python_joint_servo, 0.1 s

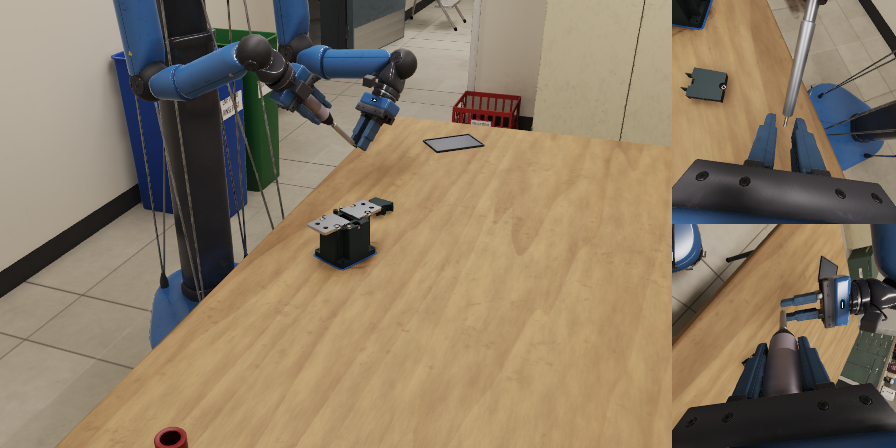R joints -21 -3 117 39 -90 32, 401 57 215, 7 70 -71, 1 71 70, 35. L joints 18 -3 100 40 -107 80, 401 179 107, 1 -65 -76, -100 0 -1, 22. Torso joints 736. Base. Camera 1642 -910 737, -69 56 -46, 64 77 -2
right.servo_j([-0.364, -0.047, 2.048, 0.681, -1.567, 0.557])
right.gripper.move(0.035)
left.servo_j([0.321, -0.055, 1.749, 0.699, -1.870, 1.399])
left.gripper.move(0.022)
torso.move(0.736)
base.move(0.000, 0.000, 0.000)

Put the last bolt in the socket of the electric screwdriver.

right.servo_j([-0.332, -0.048, 2.078, 0.680, -1.609, 0.545])
right.gripper.move(0.026)
left.servo_j([0.337, -0.042, 1.765, 0.683, -1.898, 1.355])
left.gripper.move(0.062)
